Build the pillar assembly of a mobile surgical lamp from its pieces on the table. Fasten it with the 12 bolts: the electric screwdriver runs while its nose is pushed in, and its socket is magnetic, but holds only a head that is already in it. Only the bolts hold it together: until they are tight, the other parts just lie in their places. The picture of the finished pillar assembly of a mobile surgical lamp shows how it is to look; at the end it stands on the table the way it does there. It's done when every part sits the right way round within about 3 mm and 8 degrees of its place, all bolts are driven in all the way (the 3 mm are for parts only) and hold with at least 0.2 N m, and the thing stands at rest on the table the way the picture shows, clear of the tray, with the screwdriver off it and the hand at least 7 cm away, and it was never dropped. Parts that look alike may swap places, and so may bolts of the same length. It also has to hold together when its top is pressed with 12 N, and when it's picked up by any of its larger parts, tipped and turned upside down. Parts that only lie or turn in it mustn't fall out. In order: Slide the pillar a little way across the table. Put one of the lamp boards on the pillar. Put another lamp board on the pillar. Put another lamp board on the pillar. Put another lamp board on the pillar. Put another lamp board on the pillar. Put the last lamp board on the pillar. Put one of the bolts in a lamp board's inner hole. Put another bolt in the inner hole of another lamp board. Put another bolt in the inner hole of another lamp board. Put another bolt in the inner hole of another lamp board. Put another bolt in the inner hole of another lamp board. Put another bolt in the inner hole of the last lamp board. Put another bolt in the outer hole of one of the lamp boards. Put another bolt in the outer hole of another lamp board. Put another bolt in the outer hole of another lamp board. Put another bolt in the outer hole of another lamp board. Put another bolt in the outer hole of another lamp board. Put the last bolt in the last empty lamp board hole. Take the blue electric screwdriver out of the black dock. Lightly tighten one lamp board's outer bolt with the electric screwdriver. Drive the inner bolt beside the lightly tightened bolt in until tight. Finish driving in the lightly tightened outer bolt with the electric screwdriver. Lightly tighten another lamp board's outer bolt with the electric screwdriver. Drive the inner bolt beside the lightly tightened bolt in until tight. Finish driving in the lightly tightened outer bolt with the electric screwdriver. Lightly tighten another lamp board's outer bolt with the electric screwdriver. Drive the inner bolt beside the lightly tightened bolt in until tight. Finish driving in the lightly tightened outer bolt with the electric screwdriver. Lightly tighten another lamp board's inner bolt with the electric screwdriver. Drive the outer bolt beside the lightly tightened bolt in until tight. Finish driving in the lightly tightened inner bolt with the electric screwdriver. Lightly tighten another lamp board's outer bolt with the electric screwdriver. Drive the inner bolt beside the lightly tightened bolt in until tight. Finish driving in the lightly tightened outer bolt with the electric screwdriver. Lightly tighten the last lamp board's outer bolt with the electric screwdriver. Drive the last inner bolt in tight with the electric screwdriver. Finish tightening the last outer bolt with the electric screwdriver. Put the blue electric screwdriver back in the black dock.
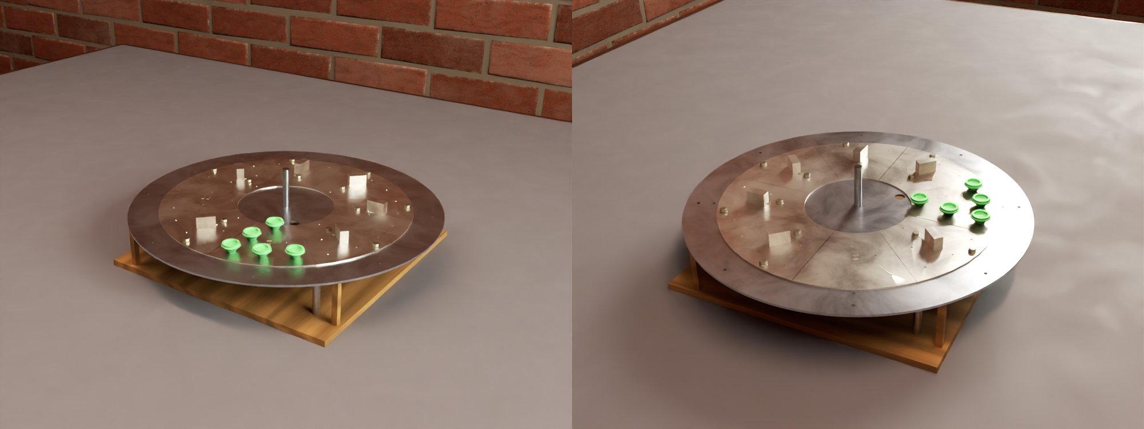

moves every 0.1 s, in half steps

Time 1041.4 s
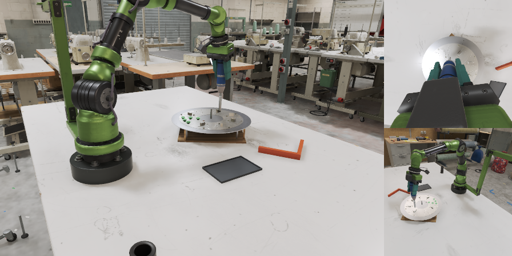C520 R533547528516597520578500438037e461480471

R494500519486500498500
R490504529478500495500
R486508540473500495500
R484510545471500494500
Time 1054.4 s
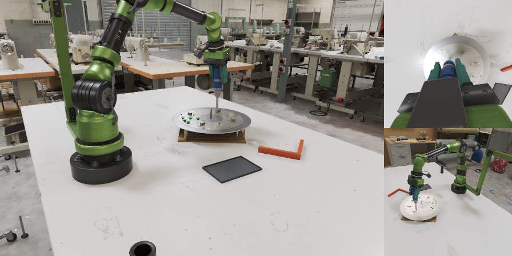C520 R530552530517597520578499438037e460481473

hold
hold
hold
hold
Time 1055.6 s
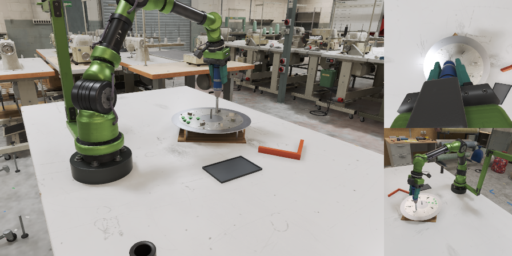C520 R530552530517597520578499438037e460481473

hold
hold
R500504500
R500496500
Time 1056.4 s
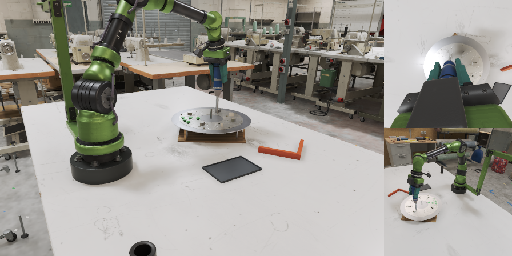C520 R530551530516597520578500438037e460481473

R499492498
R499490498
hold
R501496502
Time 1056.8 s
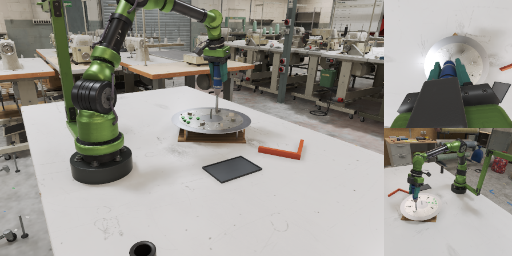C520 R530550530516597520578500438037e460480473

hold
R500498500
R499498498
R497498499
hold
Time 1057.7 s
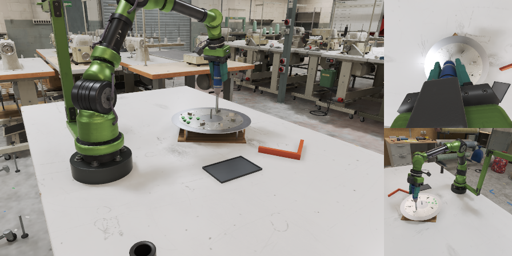C520 R530549530516597520578500438037e460480473

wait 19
R499496498
R499490498
R499484507
R502484521
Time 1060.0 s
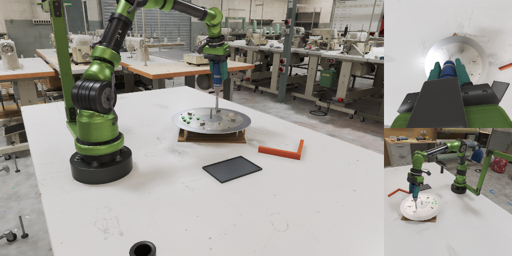C520 R530548531516597520578500438037e460480472

R503488538
R504494554
R503500552
R503508534
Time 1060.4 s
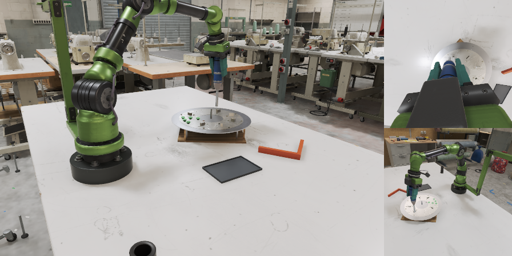C520 R531547541516597519578500438037e463486479

R502510517
R499508507
R499506503
hold
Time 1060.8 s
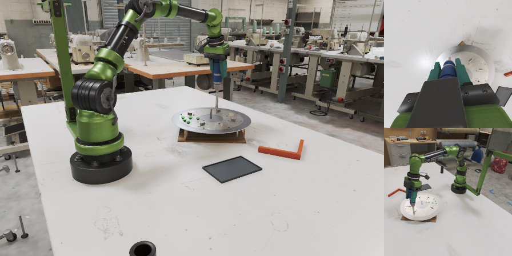C520 R531549543516597520578500438037e464488480

hold
hold
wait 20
R500500500
R502502499
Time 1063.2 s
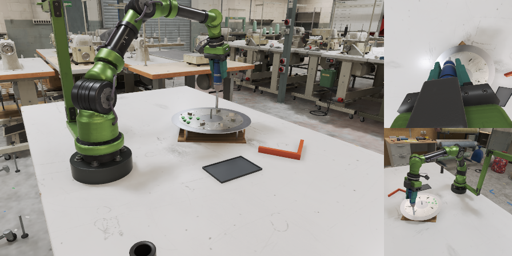C520 R531549543516597520578500438037e464488480

R501504497
R499506498
R500504500
R500504500
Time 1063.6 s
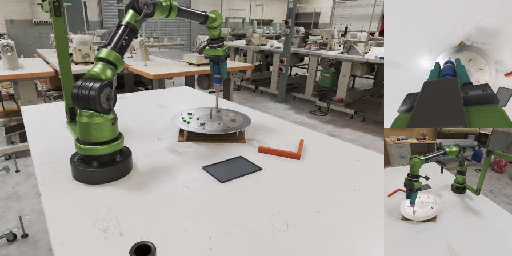C520 R531550543516597520578500438037e464488480

R500508500
R500512500
R500514500
R500514500
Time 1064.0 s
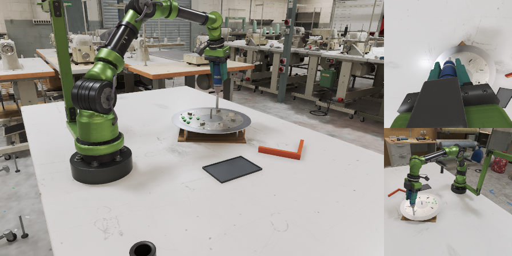C520 R531551543516597520578500438037e464488480

R500514500
hold
hold
R500510500
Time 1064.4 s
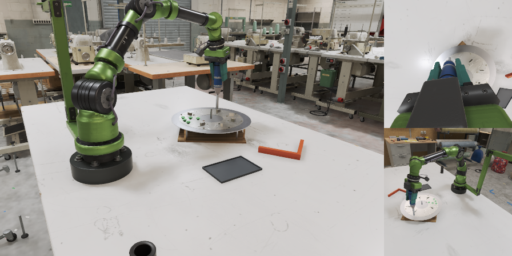C520 R531552543516597520578500438037e464488480

R500512500
hold
hold
R499512498
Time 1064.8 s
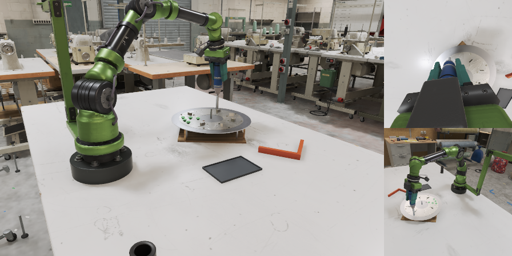C520 R531552543516597520578500438037e464488480

hold
hold
hold
hold
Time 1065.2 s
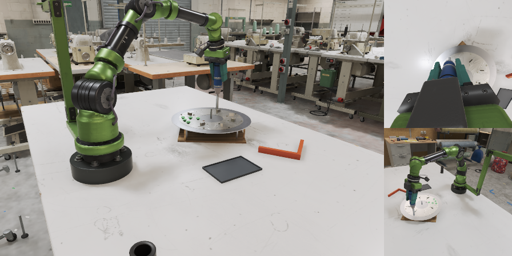C520 R531552543516597520578500438037e464488480

hold
hold
hold
hold
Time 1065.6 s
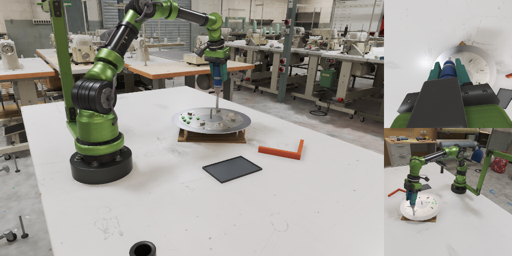C520 R531552543516597520579500438037e464488480

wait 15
R499506498
R497498499
R497494499
R499496498
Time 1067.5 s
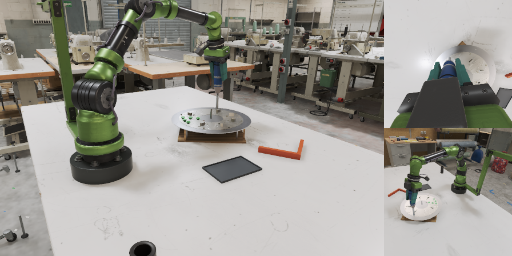C520 R531551543516597520578499438037e463488480

R499496498
R499494498
hold
R497492499
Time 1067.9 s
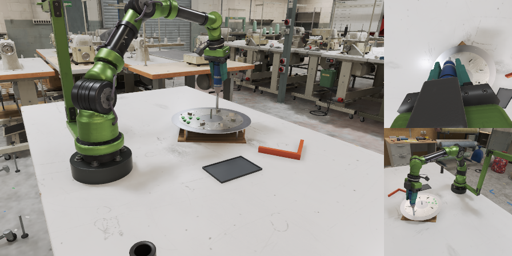C520 R531551543516597520578500438037e463488480

hold
R500492500
hold
hold
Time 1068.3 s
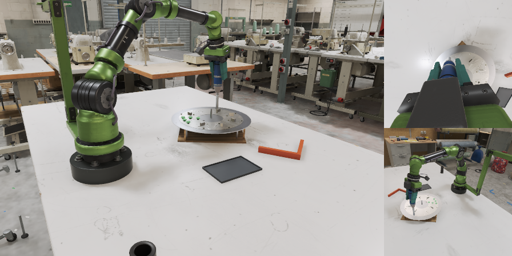C520 R531550543516597520578500438037e464488480

hold
R497494499
hold
hold
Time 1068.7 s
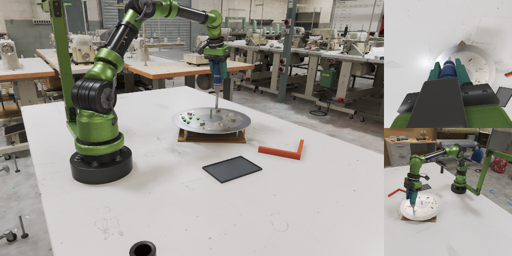C520 R531550543516597520578500438037e464488480

hold
R500496500
hold
hold
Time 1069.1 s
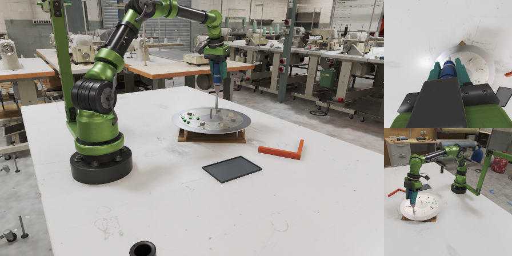C520 R531550543516597520578500438037e464488480

hold
hold
hold
hold
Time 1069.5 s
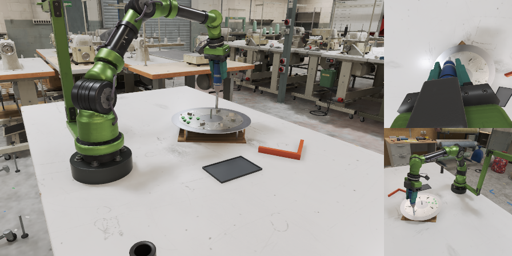C520 R531550543516597520578500438037e464488480

hold
hold
hold
hold
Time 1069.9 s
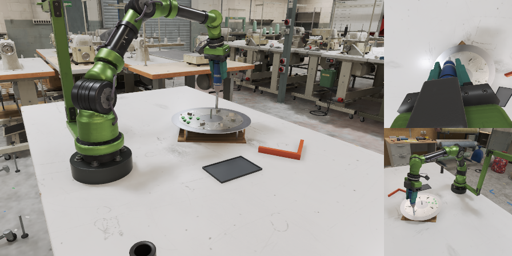C520 R531550543516597520578500438037e464488480

hold
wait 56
R500492500
R500486500
R491484495500496500500
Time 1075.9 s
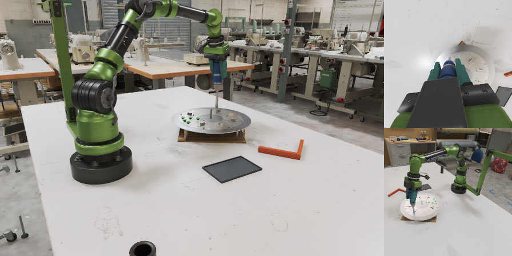C520 R531549543516597520578500438037e464487480

R479484488500492500500
R462488481500486500500
R447494475500482500500
R441498471500480500500
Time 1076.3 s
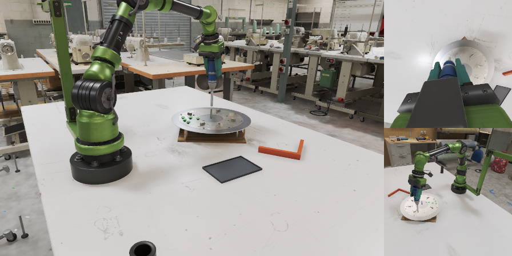C520 R523546539514597521584500446037e458481474

R443498470498480501500
R443496470499480503500e468470462
R441496471501478502500
R444498472500478500500
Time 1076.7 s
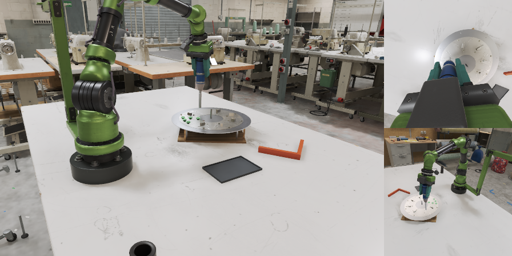C520 R511546533510597524591500460037e451474465

R444500472498480501500
R444500472498480501500
R444498472500478500500
R444500472500480500500
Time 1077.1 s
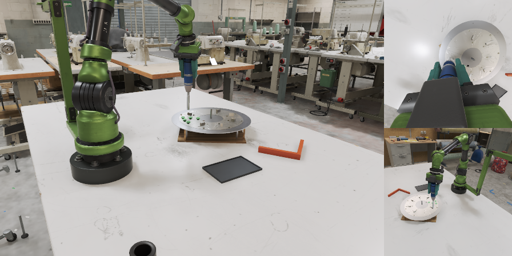C520 R498546527507597525597500475037e447469454

R447500473498482501500
R462500481498486501500
R480500487500492500500
R493500495
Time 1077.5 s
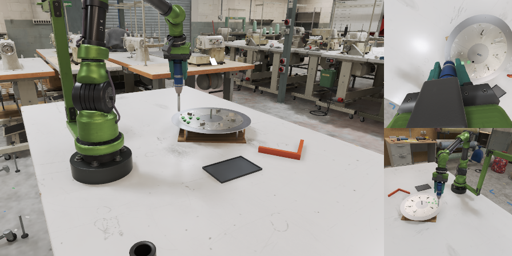C520 R490547522504597525599500485037e445467447

R497500499
hold
hold
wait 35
R497498499499500498500
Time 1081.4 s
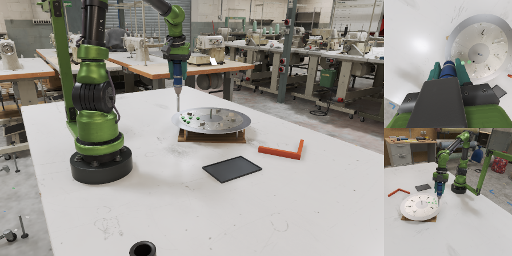C520 R490547522504597525599500485037e445467447

R492500497501500493500
R484500495503500483500
R479500493506500475500
R475502494506500471500
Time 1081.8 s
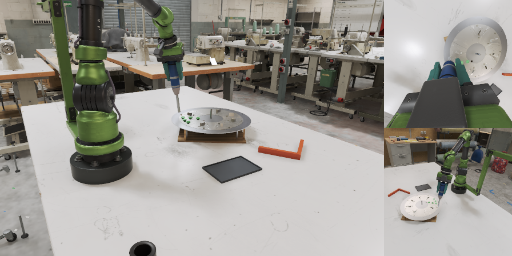C520 R486548521518594528598486484037e443466441

R472506494505500469500
R473508495506498471500
R480510496506500477500
R488510497504500485500
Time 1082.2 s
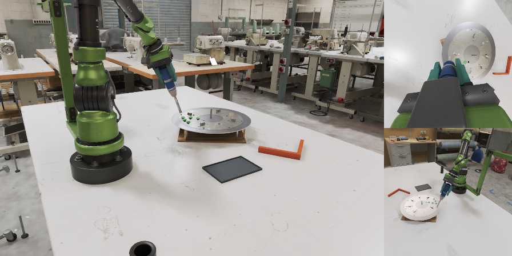C520 R481550520536588531593467484037e442465434

R493506499501500493500
R496504500
hold
hold
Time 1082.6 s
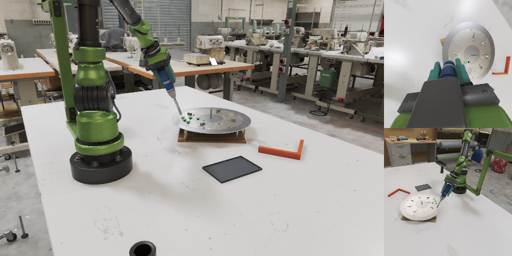C520 R480551520538587531593466484037e442465434

R500498500501500497500
hold
R500498500500500500500
hold
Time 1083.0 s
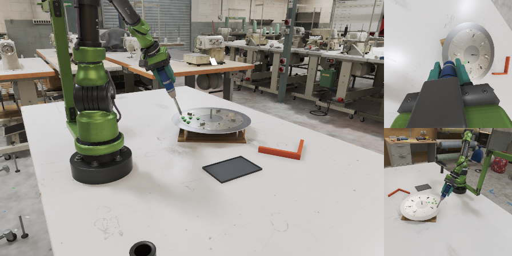C520 R481551520538587532592465484037e442465434

hold
hold
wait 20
R500502500
R500508500
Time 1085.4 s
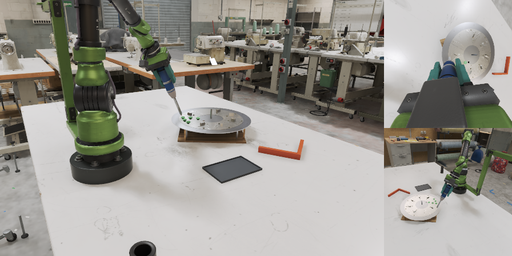C520 R481552520538587532592465484037e442465435

R500508500
hold
R499504498
hold
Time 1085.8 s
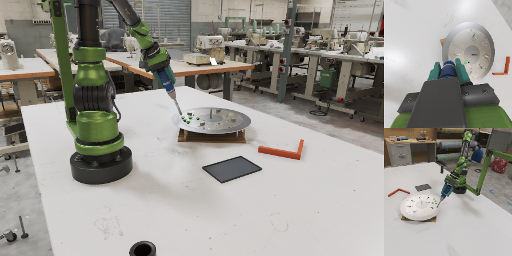C520 R480552520539587532592465484037e442465435

hold
hold
hold
hold
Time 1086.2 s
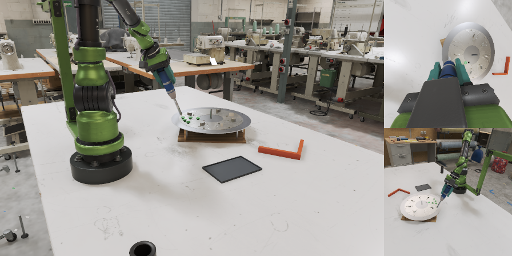C520 R480552520539586532592464484037e442465435

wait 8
R499502498
R502502499
hold
R503502501
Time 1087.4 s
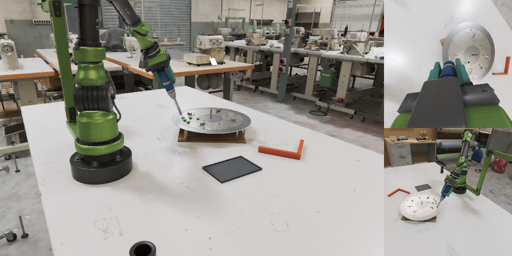C520 R481552520539587532592465484037e442465435

R503502501
R512498501499500507500
R519494502498500514500
R524494504495500518500
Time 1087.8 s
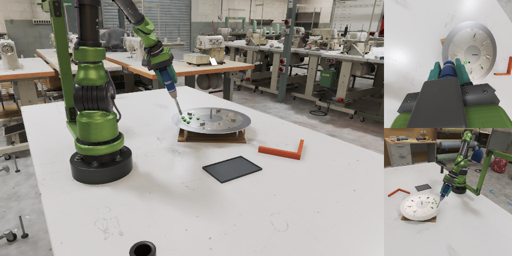C520 R482551520533589531594470484037e442465436

R525494506495500518500
R524494504495500518500
R524494504496500520500
R524494504496500520500e517504525
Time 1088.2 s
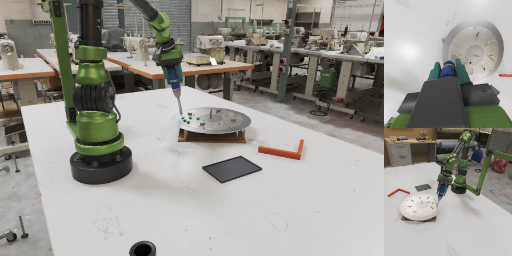C520 R488550521519594528598484485037e443466441

R524496504495500518500
R527498505495500518500
R524500504495500518500
R517498503499500512500
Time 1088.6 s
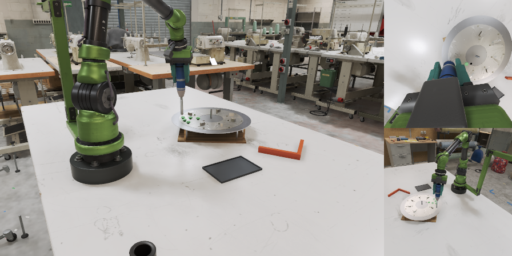C520 R493550522505597525599499486037e448467448

hold
R500498500
R497498499499502498500
hold
